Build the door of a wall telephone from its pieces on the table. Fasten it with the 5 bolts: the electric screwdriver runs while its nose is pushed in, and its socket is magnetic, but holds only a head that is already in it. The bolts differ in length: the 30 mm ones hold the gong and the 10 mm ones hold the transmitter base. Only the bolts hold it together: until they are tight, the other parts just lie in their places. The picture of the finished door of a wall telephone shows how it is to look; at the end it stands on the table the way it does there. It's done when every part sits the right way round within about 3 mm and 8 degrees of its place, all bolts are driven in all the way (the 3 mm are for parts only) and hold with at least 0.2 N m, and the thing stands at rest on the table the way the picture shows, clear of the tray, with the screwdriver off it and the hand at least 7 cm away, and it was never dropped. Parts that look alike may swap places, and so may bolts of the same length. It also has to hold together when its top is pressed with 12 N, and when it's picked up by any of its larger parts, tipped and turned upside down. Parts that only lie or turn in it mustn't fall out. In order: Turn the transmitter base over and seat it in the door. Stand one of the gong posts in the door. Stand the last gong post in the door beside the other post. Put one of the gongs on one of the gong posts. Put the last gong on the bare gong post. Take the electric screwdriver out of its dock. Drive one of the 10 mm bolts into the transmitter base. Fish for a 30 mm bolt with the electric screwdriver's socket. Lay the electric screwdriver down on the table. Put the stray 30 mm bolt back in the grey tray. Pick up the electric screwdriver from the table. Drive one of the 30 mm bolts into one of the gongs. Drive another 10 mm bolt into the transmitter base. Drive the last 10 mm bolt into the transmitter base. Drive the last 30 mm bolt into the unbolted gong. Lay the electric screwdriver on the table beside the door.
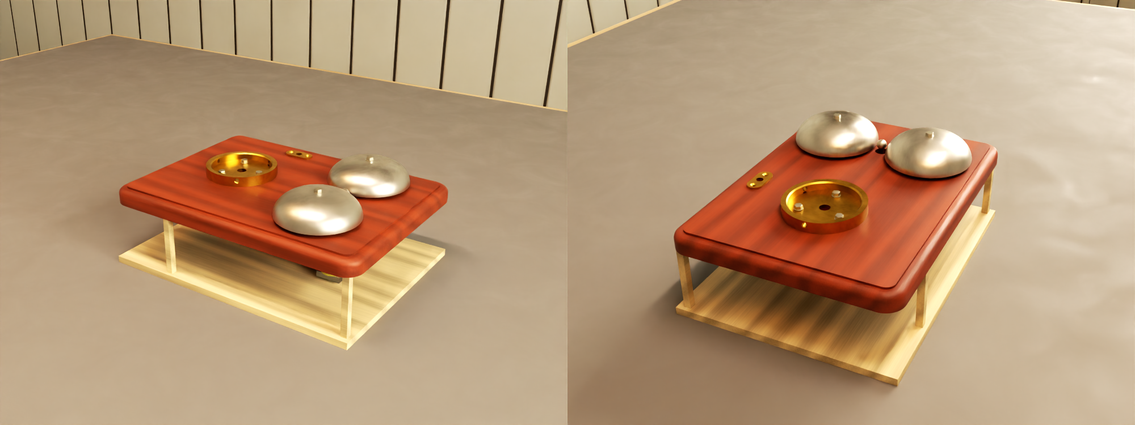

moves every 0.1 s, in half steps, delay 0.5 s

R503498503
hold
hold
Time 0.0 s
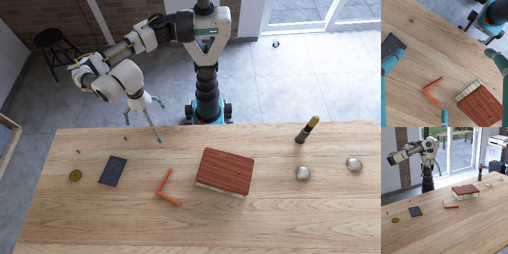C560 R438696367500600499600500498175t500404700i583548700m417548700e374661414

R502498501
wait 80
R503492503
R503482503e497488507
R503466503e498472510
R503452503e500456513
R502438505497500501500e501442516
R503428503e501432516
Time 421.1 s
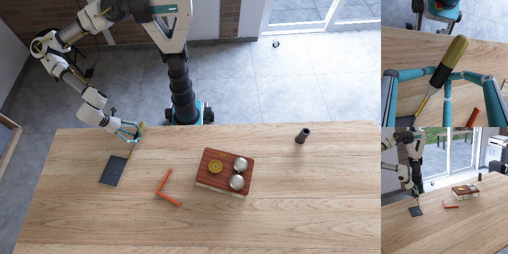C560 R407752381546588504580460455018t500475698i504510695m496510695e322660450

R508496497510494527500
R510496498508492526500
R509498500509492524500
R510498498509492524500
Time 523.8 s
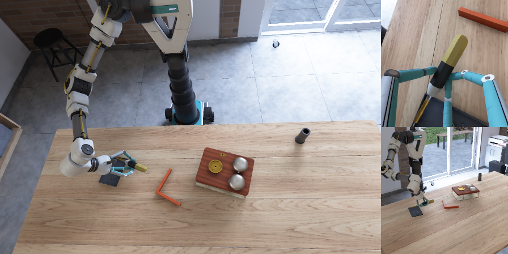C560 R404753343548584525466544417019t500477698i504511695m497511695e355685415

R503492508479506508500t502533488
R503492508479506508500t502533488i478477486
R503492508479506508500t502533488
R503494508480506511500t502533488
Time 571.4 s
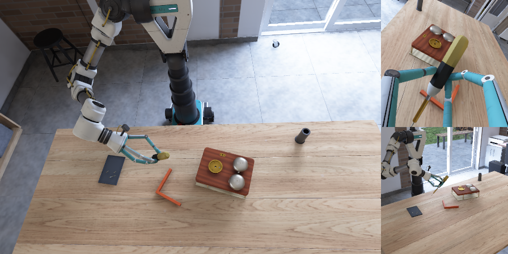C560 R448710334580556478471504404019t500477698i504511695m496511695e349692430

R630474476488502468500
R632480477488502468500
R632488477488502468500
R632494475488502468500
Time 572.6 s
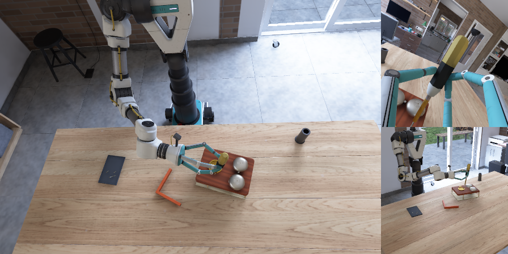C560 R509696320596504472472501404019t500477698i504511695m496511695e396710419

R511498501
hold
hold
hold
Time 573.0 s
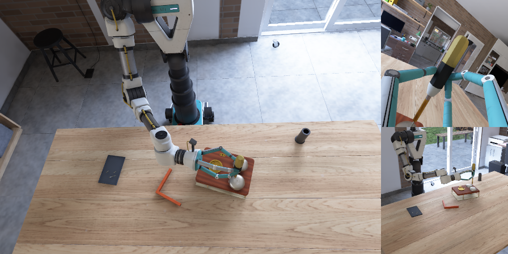C560 R525698316595490472472500404019t500477698i504511695m496511695e412711418

hold
hold
hold
hold
hold
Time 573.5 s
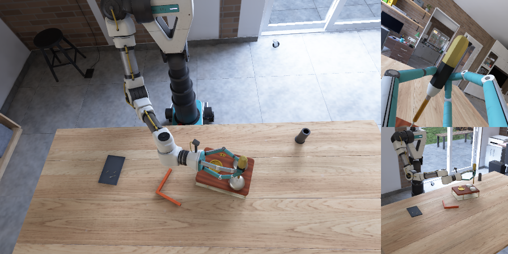C560 R527698316595488471471500404019t500477698i504511695m496511695e415711418

hold
R504500502502500501500
R503502497504500502500m521479487
R504504495505500502500
R505504494505500502500
R505506494507500503500
R505506494507500503500
R505504494
R504502495504500502500
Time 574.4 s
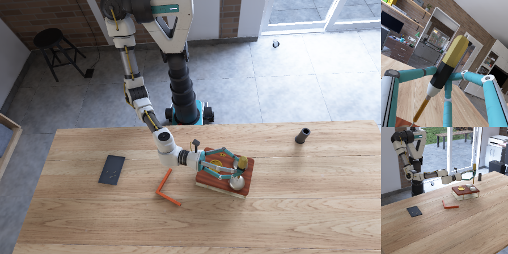C560 R527698316595489471471500404019t500477698i504511695m496511695e415711418

hold
hold
hold
hold
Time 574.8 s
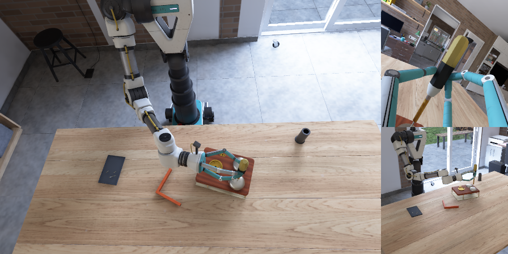C560 R528700314595491471471504404019t500477698i504511695m496511695e415710416

hold
hold
hold
hold
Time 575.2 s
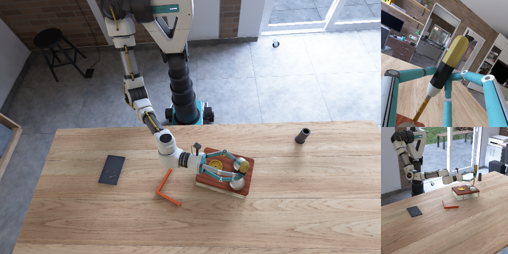C560 R528700313595493471471505404019t500477698i504511695m496511695e415709415

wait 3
R501498503
R501500503
hold
R501500503
R501500503
R501502503
R501504503
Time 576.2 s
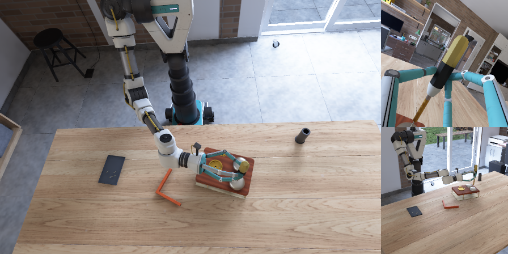C560 R528700313595493471471505404019t500477698i504511695m496511695e415709415

hold
R502496501
hold
hold
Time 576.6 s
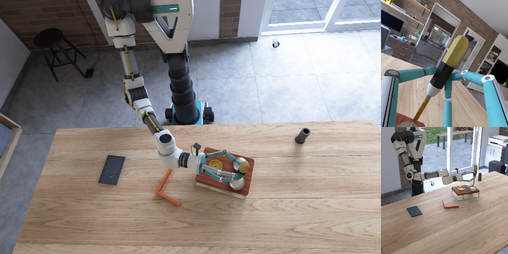C560 R528701313595493471471505404019t500477698i504511695m496511695e415709416

hold
hold
hold
R503498503
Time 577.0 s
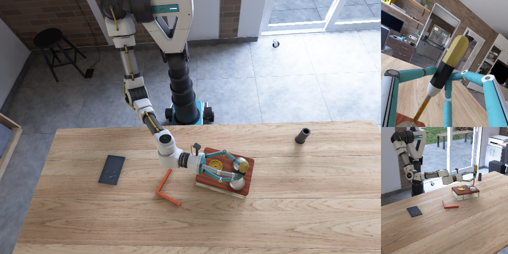C560 R528701313595492471471505404019t500477698i504511695m497511695e415709416

hold
hold
hold
R501496503
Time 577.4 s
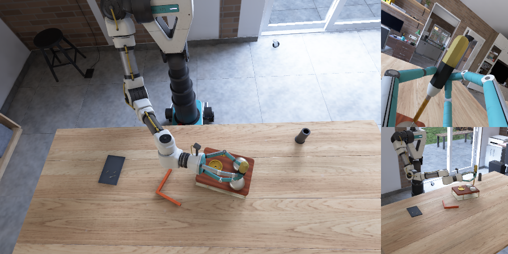C560 R528701313595493471471505404019t500477698i504511695m496511695e415709415

R501494503
R501492503
hold
R501490503
hold
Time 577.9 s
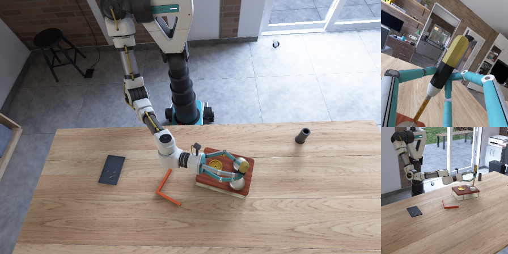C560 R528701313595493471471505404019t500477698i504511695m497511695e415709416

hold
R503496503
hold
Ri479480487
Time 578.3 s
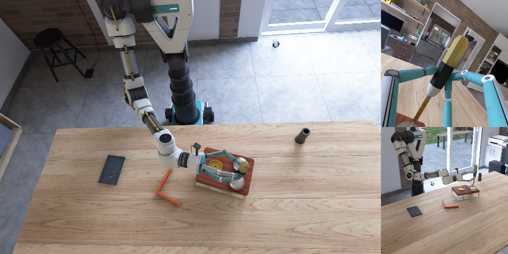C560 R528700313595493471471505404019t500477698i504511695m496511695e415709416

hold
hold
R501496503
hold
hold
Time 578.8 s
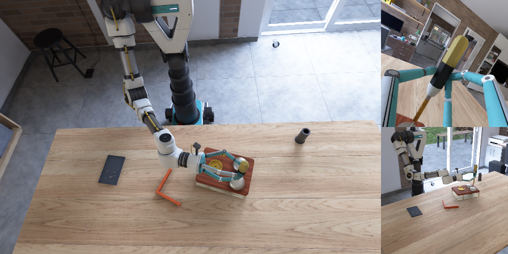C560 R528700313595493471471505404019t500477698i504511695m496511695e415709416

R501500503
hold
R503502503
R503502503
R503502503
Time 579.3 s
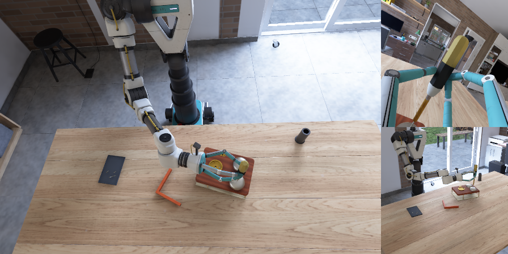C560 R528700313595493471471505404019t500477698i504511695m496511695e415709416

R501502503
R501504503
R501506503
R501496503
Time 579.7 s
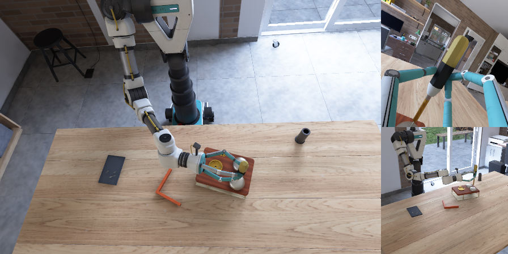C560 R528700313595493471471505404019t500477698i504511695m496511695e415709416

hold
hold
hold
hold
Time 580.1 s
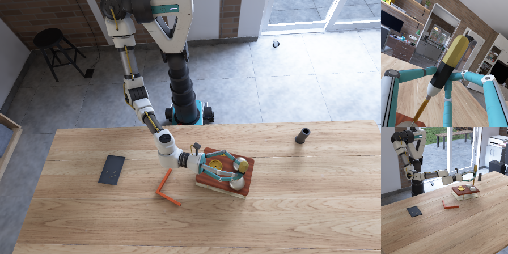C560 R528701314595492471471505404019t500477698i504511695m497511695e415710416

hold
hold
hold
hold
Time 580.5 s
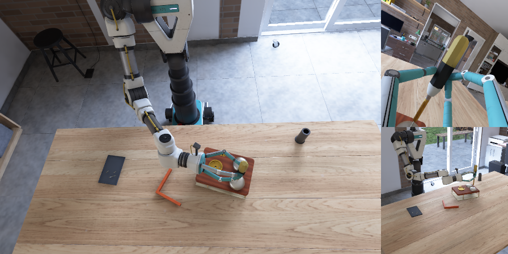C560 R528701314595493471471505404019t500477698i504511695m496511695e415710416

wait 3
R504492502
R502492501
R503492499
hold
R502494501
hold
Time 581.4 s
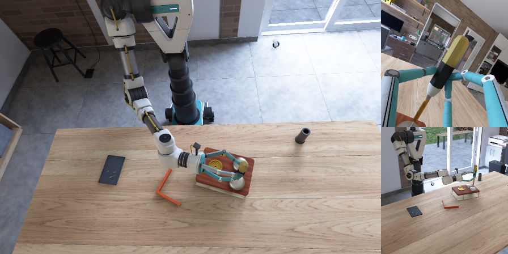C560 R528701314595493471471505404019t500477698i504511695m496511695e415710416

hold
hold
hold
hold
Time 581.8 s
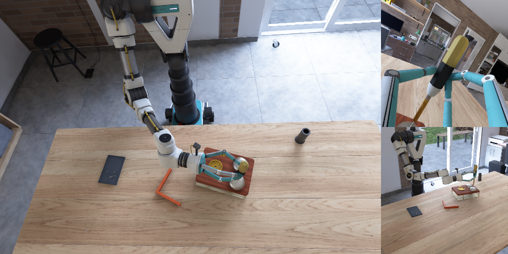C560 R528700313595493471471505404019t500477698i504511695m496511695e415709416

hold
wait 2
R503498503
hold
R503500503
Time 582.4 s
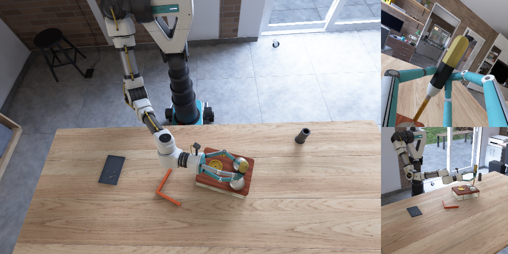C560 R528700313595493471471505404019t500477698i504511695m496511695e415709415

R501502503
R501502503
R501502503
R503502503
R503502503
R503502503
R501504503
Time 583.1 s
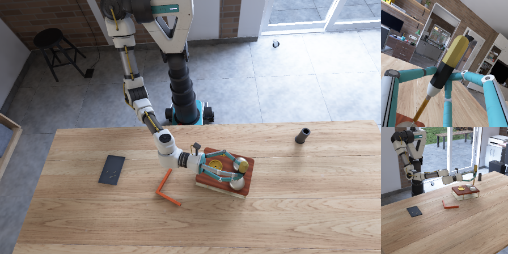C560 R528700313595493471471505404019t500477698i504511695m496511695e415709416

R501508503
R501496503
hold
hold
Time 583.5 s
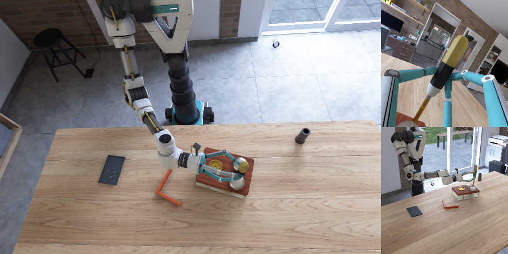C560 R528701313595492471471505404019t500477698i504511695m496511695e415709416

hold
hold
hold
hold
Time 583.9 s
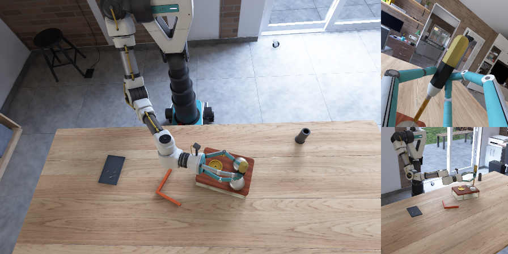C560 R528701314595492471471505404019t500477698i504511695m497511695e415709416

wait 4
R501492503
R502490501
R504488502i479480488
hold
hold
hold
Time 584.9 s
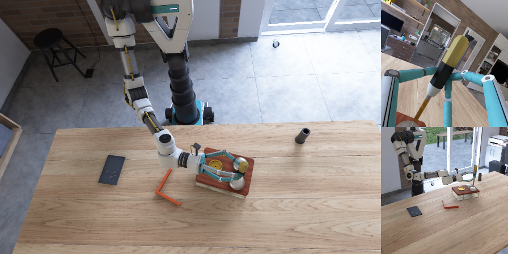C560 R528701313595493471471505404019t500477698i504511695m496511695e415710416

hold
hold
hold
hold
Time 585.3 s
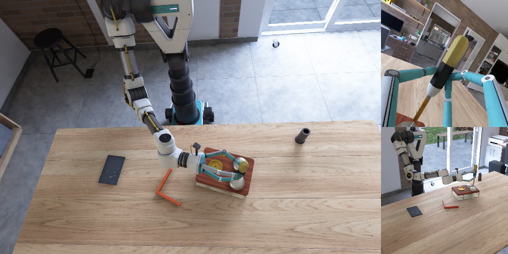C560 R528700313595493471471505404019t500477698i504511695m496511695e415709416

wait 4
R501498503
hold
R501500503
R501502503
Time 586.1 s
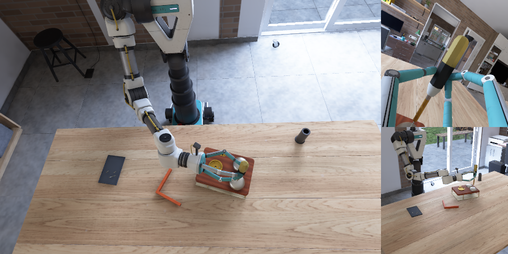C560 R528700313595493471471505404019t500477698i504511695m496511695e415709416

hold
R501502503
hold
R501502503
R503504503
R503508503
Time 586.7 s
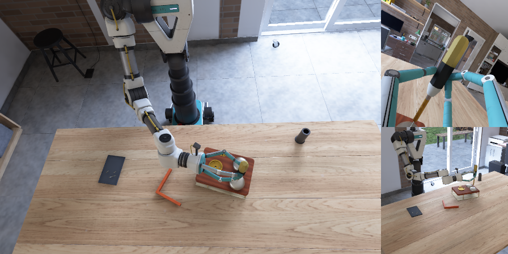C560 R528700313595493471471505404019t500477698i504511695m496511695e415709416

R501510503
R501496503
hold
hold
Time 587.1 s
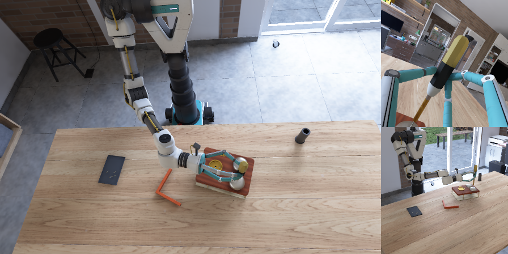C560 R528701313595492471471505404019t500477698i504511695m496511695e415709416

hold
hold
hold
hold
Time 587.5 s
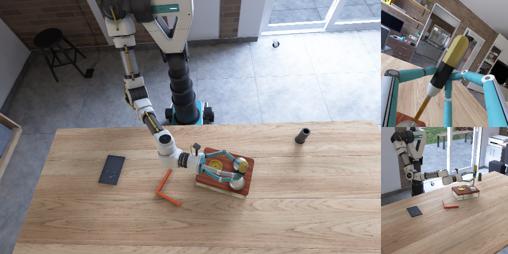C560 R528701314595492471471505404019t500477698i504511695m497512695e415710416

hold
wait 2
R502496501
R502494501
R502490501
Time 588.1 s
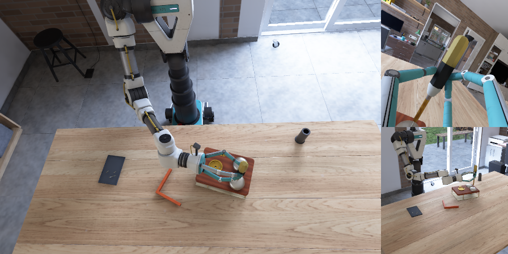C560 R528701314595493471471505404019t500477698i504511695m496512695e415710416

R503488503
R503488503
hold
hold
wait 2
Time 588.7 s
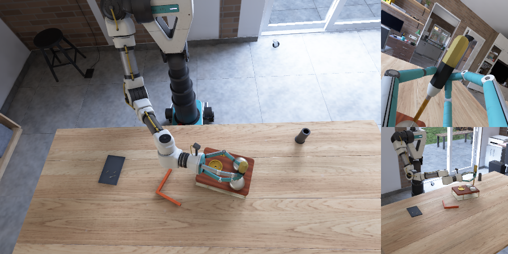C560 R527701313595493471471505404019t500477698i504511695m496512695e415709416

hold
hold
hold
hold
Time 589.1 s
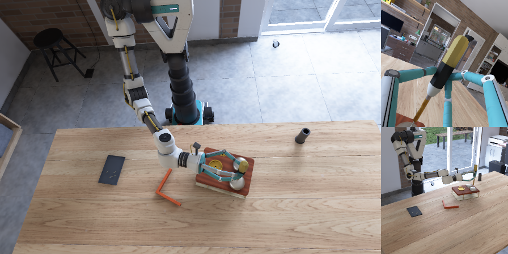C560 R528700313595493471471505404019t500477698i504511695m496512695e415709416

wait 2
R503498503
R503500503i479481488
R503502503
hold
R501502503
R501502503
R501502503
R503502503
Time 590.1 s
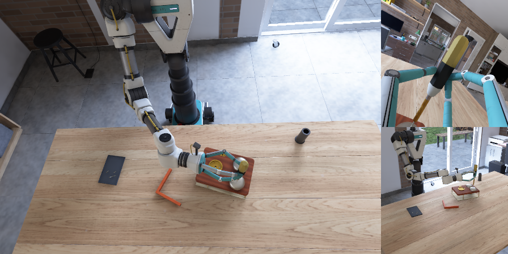C560 R528700313595493471471505404019t500477698i504511695m496512695e415709416

R503504503
R502498501
R502496501
hold
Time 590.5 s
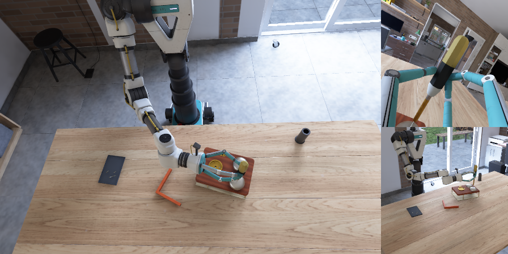C560 R528701314595493471471505404019t500477698i504512695m496512695e415710416

hold
hold
hold
hold
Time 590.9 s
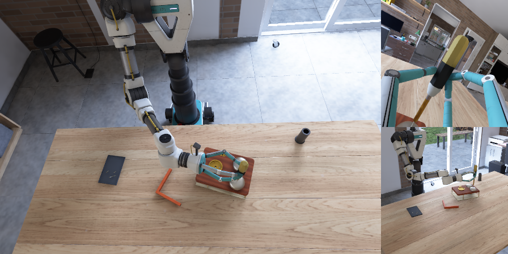C560 R528701314595492471471505404019t500477698i504512695m497512695e415710416

hold
hold
hold
hold
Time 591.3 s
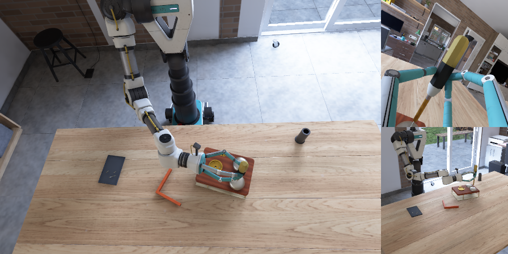C560 R528701313595493471471505404019t500477698i504512695m496512695e415710416

hold
R501494503
R501492503
hold
R501492503
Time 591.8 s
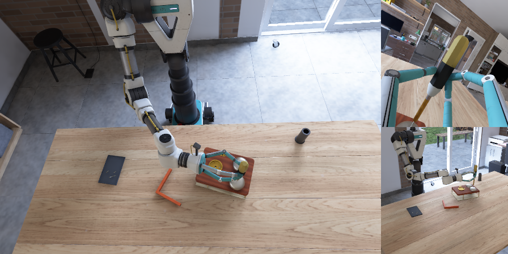C560 R528701313595493471471505404019t500477698i504512695m496512695e415710416

hold
R501494503
hold
hold
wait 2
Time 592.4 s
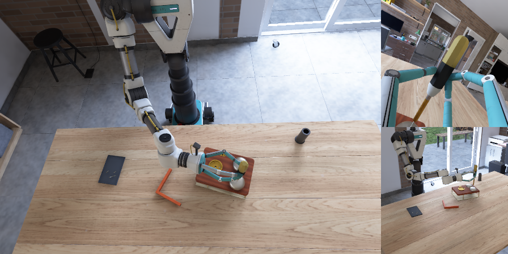C560 R528700313595493471471505404019t500477698i504512695m496512695e415710416

hold
hold
hold
hold
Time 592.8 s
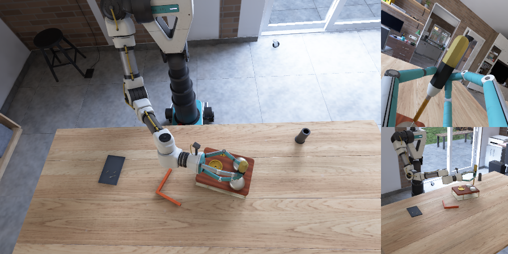C560 R527700313595493471471505404019t500477698i504512695m496512695e415710416

R503498503
R503500503
hold
R501502503
hold
R501502503
hold
R503502503
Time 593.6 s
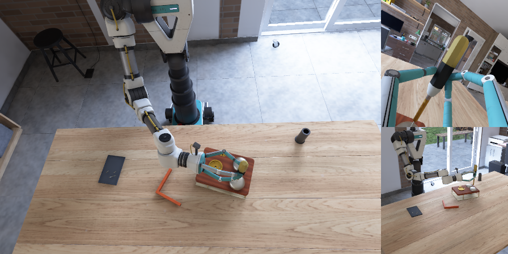C560 R528700314595493471471505404019t500477698i504512695m496512695e415710416

R503504503
R503506503
R502496501
R502496501i478481487
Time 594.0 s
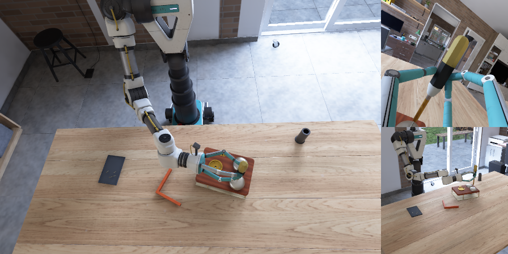C560 R527701314595493471471505404019t500477698i504512695m496512695e415710416

Rm521479487
hold
Ri479479487
hold
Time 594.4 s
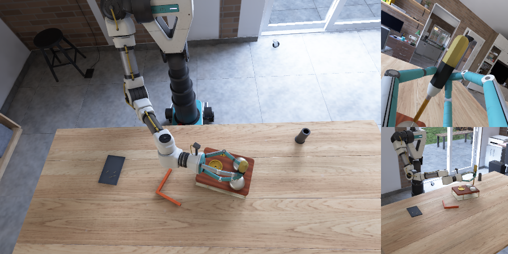C560 R528701314595492471471505404019t500477698i504512695m497512695e415710416

hold
hold
hold
hold
hold
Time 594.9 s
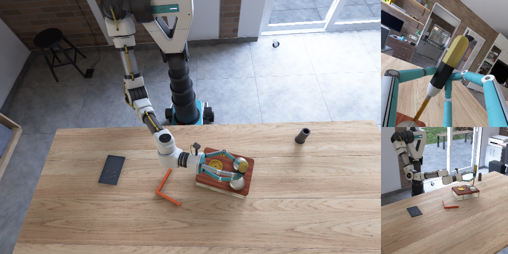C560 R528701314595493471471505404019t500477698i504511695m496512695e415710416

R501494503
hold
R504492502
hold
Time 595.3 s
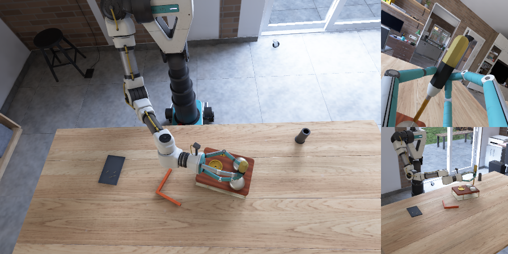C560 R528701314595493471471505404019t500477698i504511695m496512695e415710416

hold
hold
hold
hold
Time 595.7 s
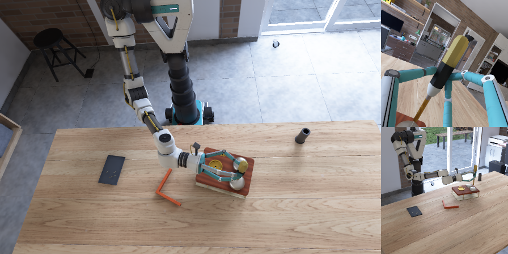C560 R527701314595493471471505404019t500477698i504511695m496512695e415710416

hold
hold
hold
hold
hold
